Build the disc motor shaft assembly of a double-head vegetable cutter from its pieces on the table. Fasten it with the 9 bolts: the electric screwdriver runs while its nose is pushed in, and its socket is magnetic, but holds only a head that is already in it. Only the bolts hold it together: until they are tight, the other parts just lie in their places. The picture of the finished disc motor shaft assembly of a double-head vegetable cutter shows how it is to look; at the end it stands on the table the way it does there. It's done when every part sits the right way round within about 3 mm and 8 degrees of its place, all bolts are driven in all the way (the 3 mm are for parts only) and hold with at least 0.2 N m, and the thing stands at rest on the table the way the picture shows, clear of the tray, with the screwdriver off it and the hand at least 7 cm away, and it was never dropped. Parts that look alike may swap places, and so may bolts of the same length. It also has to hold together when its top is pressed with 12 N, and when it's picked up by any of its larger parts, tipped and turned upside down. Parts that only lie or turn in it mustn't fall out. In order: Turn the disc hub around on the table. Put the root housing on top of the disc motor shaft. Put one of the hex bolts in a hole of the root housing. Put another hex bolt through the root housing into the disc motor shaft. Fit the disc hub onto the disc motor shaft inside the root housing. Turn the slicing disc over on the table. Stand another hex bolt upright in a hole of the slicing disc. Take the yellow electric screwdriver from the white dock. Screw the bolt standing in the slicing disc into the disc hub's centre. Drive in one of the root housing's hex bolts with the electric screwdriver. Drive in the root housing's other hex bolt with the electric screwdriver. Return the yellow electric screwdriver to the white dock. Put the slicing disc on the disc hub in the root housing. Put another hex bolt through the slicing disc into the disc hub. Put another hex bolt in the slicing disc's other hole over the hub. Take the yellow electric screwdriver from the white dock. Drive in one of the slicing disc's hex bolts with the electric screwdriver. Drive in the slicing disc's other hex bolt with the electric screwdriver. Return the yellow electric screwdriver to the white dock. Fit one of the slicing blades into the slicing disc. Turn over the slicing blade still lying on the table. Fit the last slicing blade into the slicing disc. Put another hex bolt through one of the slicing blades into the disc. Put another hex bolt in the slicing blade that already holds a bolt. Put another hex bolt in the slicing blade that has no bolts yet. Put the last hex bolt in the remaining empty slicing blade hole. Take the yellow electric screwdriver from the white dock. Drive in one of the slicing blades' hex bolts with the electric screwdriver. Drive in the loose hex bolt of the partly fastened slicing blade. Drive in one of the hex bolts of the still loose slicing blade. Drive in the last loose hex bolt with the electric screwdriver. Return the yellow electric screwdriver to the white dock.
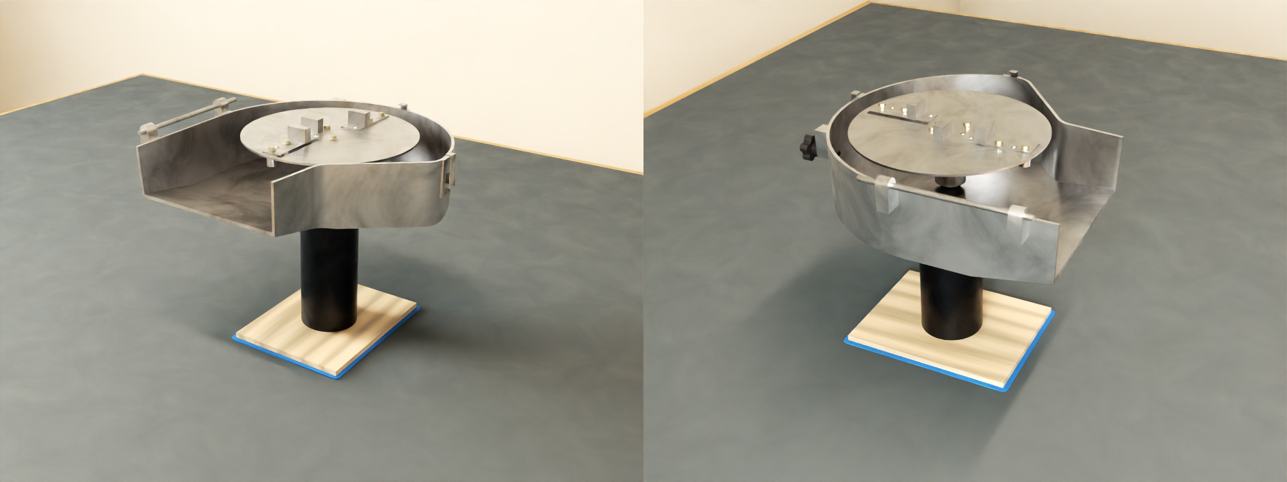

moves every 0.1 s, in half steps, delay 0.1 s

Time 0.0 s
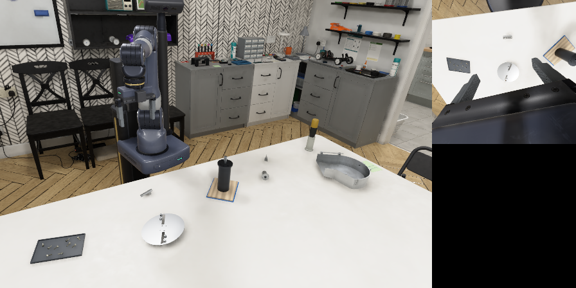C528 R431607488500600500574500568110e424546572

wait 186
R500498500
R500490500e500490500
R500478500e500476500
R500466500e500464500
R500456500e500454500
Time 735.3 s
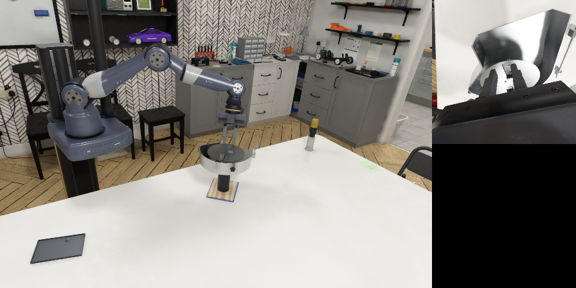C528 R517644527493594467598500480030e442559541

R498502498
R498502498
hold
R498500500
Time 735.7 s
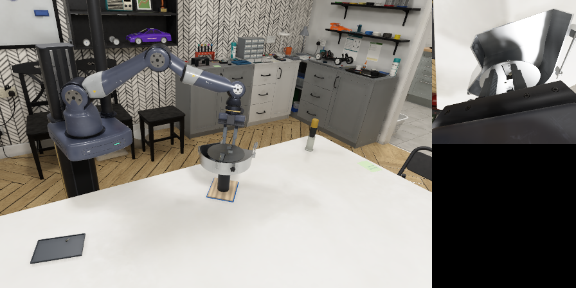C528 R517645527493594467598500480030e442560541

R498500500
R498500500
hold
hold
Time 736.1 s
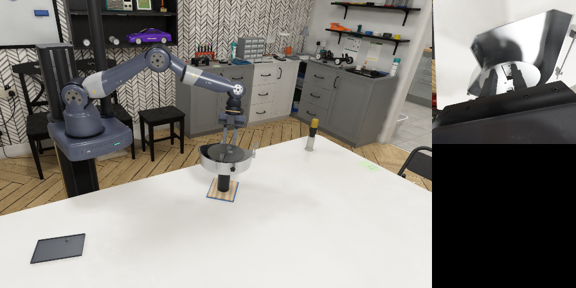C528 R517645527493594467598500480030e442560541

hold
hold
hold
hold
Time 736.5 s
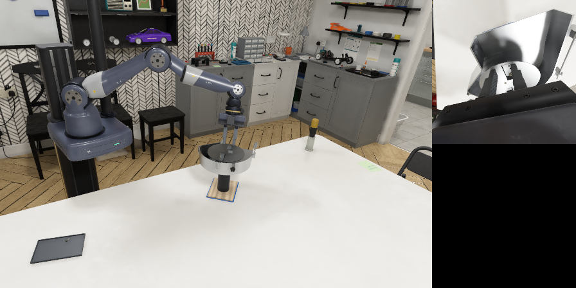C528 R517645527493594467598500480030e442560541

hold
hold
hold
hold
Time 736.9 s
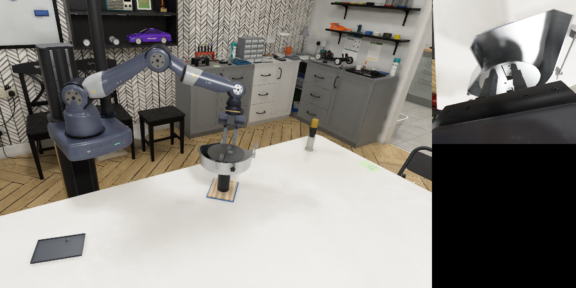C528 R517645527493594467598500480030e442560541

hold
hold
hold
hold
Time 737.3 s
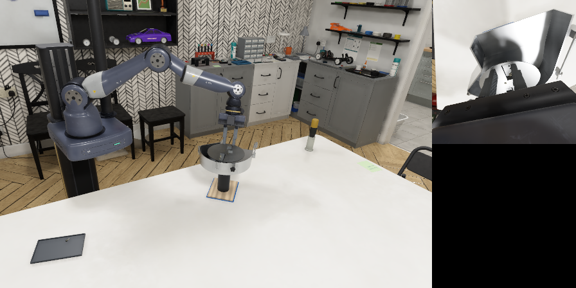C528 R517645527493594467598500480030e442560541

hold
hold
hold
hold
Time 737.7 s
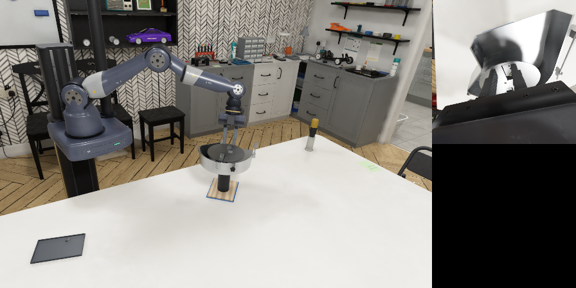C528 R517645527493594467598500480030e442560541

hold
hold
hold
hold
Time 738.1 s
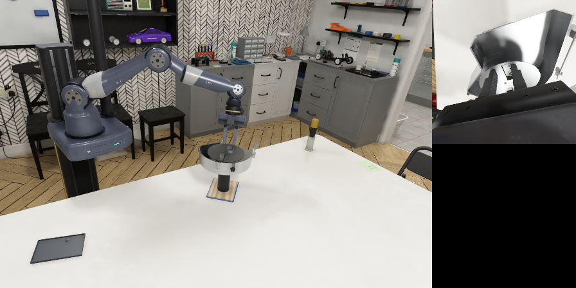C528 R517645527493594467598500480030e442560541

hold
hold
hold
hold
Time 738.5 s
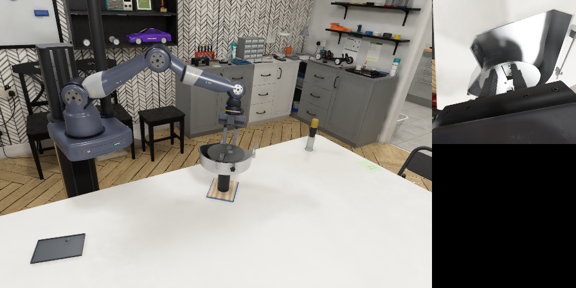C528 R517645527493594467598500480030e442560541

hold
hold
hold
hold
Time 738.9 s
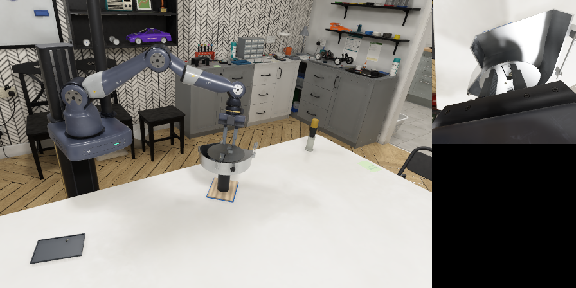C528 R517645527493594467598500480030e442560541

hold
hold
hold
hold
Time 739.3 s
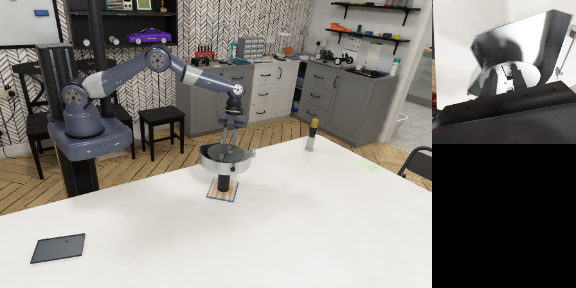C528 R517645527493594467598500480030e442560541

hold
hold
hold
R498498498
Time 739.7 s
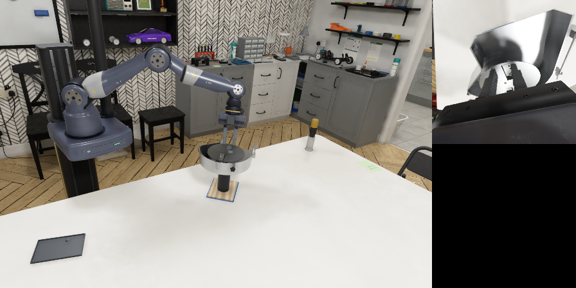C528 R517645527493594467598500480030e442560541

R496496499
R498494498
R498492500
R498490500
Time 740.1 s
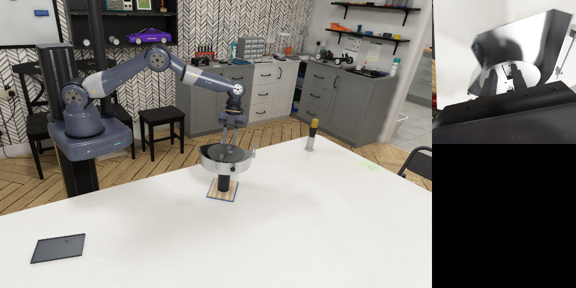C528 R517645527493594467598500480030e442560541

R498486500
R498484500
R498484500
R498484500
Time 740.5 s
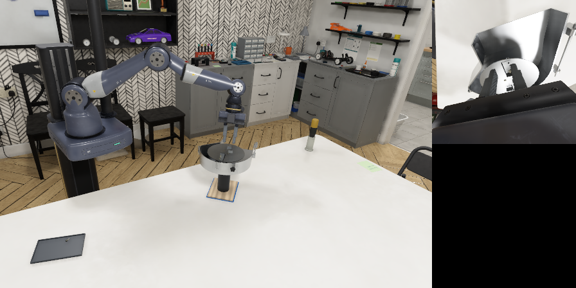C528 R517642527493594467598500480030e442559541

hold
R498494500
R498498500
hold
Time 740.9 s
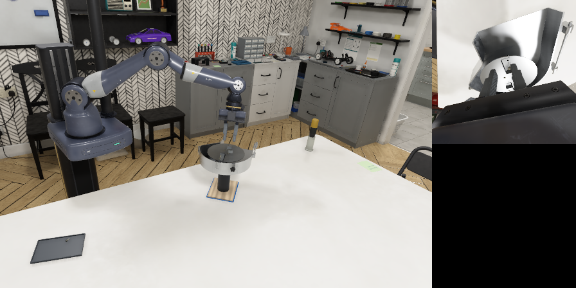C528 R518640527493594467598500480030e442558541

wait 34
R496492499
R491480496502500500500
R481472488504500499488
R463476471506500499500
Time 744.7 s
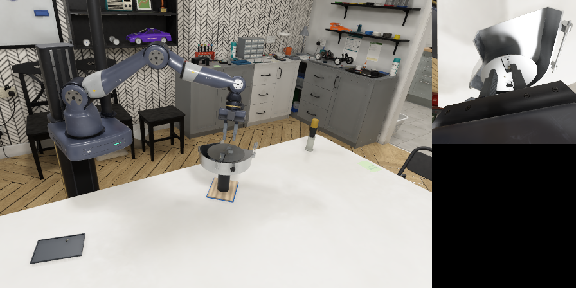C528 R517639527493594467598500480030e441557540

R443486457508500498500
R429494448512500497500
R422502444514502497500
R419506442516502496500
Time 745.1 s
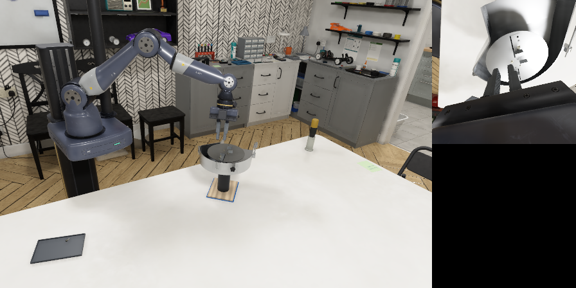C528 R506636519495596473598500480018e433544535

R417508443518500496500
R418510445520500496500
R416512445520500496500
R418510445520500496500
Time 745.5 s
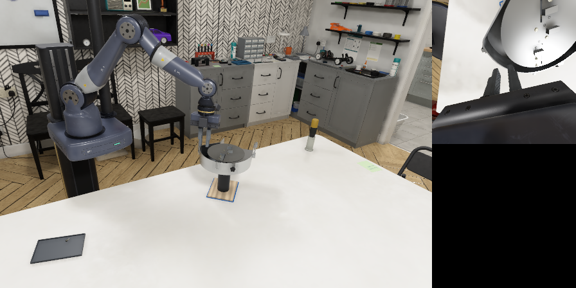C528 R489638506498599486598499480018e421532525

R417510443521502495500
R420514444521502495500
R420518444521500495500
R420520444523500495500
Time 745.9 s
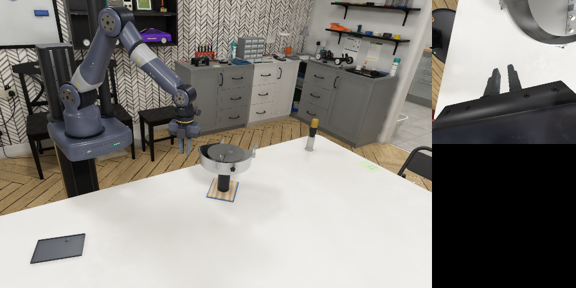C528 R471641494502600502598499479018e412526515

R419520442525500494500
R420520446523500495500
R418520447523502495500
R419518449525502494500
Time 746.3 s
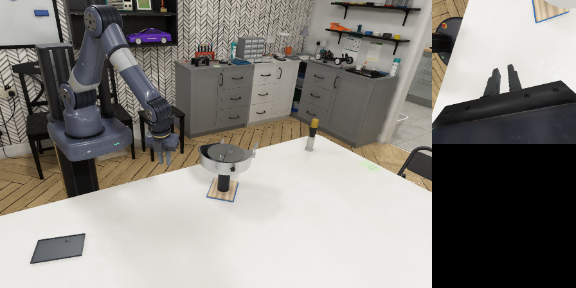C528 R454646481506598520598498479018e405526503

R419518449525500494500
R418518447523500495500
R420518444523500495500
R421518442523500495500
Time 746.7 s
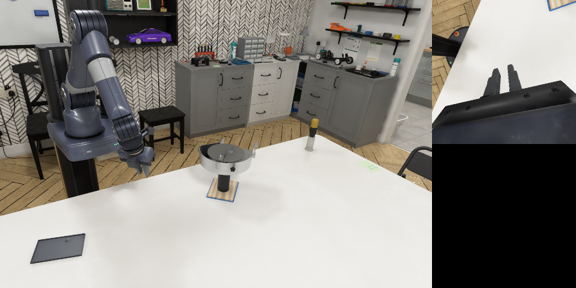C528 R436650470510592537597498477018e398530489

R421522442524500497500
R422524444524500497500
R422528444523500495500
R424528445521500495500
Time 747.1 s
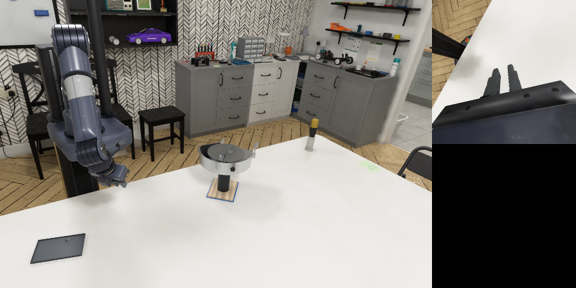C528 R419655457514583554597499477018e389540472

R425530447520500496500
R423532448520500496500
R425536447520500496500
R429542448518500496500
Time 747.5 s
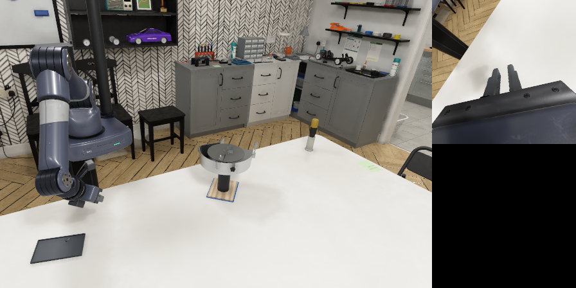C528 R402662445517573567597499476018e379554458

R432548452516500496500
R435556455514500497500
R443560464512500499500
R455568471512500499500
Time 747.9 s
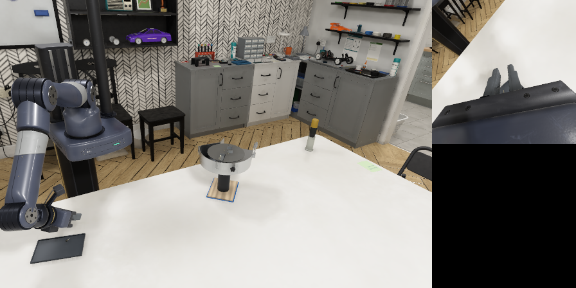C528 R387672434519563575597499476018e370575448

R471566482508500498500
R488558492504500499500
R498540498
R500520502500500500500
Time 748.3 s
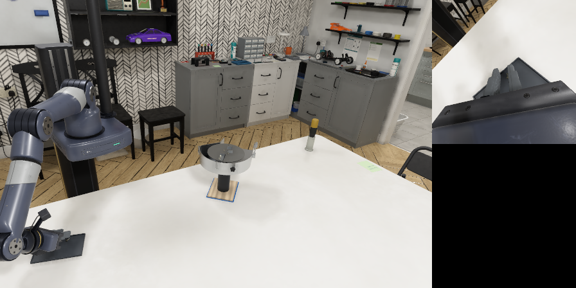C528 R380686429520557579597499476018e365595444

hold
hold
hold
hold
hold
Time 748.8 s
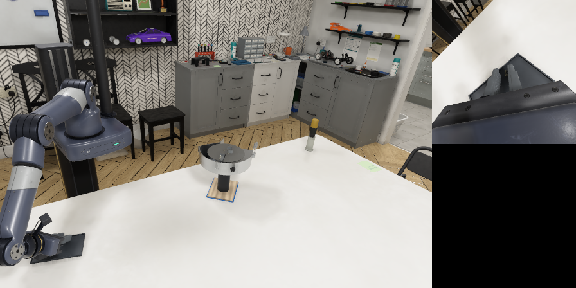C528 R380689429520557580597499476018e365598444

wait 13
R500498502500500500494
R500500502
R502502502498502500500
R502504502
R500506500
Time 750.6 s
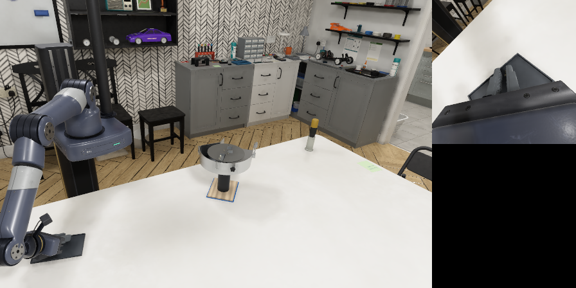C528 R381689429521557579597500475012e365598444

R500506500
R500504502
R500502502
R500502502
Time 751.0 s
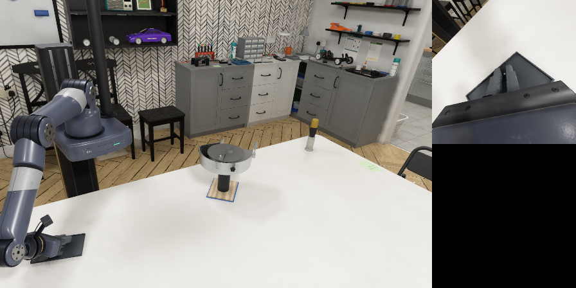C528 R381690429521558579597500475012e365599444

R500502502
R500502502
R500502500
R498498502
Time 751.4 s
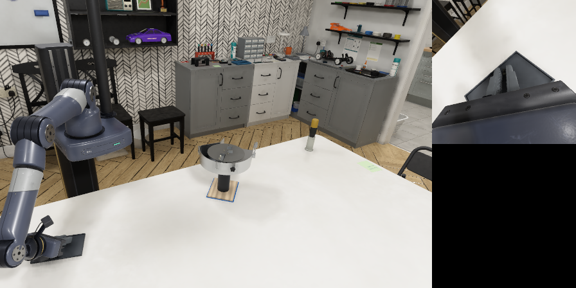C528 R381691429521558579597500475012e365600444

R498498502
hold
hold
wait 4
R500498502500500500488
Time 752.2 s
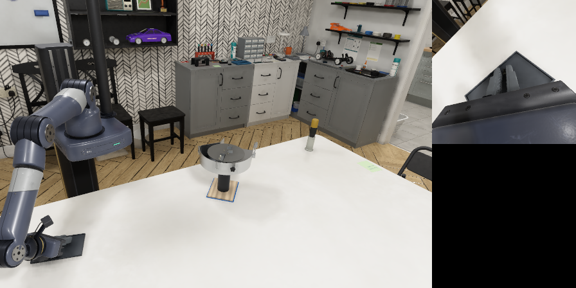C528 R381691429521558579597500475012e365600444

hold
hold
hold
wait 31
R500496502
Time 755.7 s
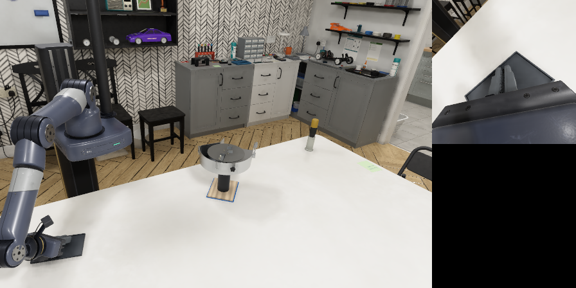C528 R381691429521558579597500475006e365600444

R500482502
R498464500
R500444502494500501500
R503430503490500502500
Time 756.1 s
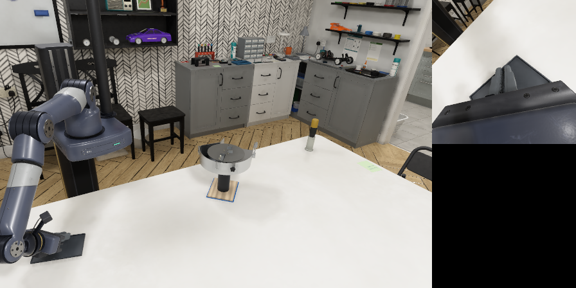C528 R381686429521558579597500475006e365596444

R507418505486500503500
R512412508482500504500
R518412514479500505500
R521414522477500507500
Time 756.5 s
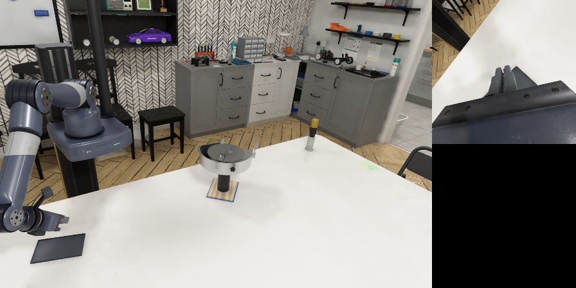C528 R383668430519568571597499475006e367573448

R527418529475500508500
R534422533477500505500
R539422536479500505500
R541422538479500507500
